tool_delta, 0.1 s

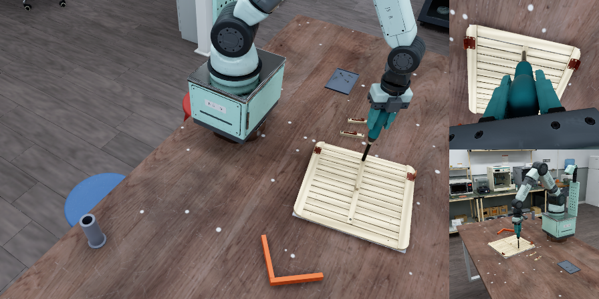R 433 717 770, 0 100 0, 100 0 0, 34. Camera 903, 0 73 68, 100 0 0

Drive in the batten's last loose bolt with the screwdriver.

R502502500500500500466
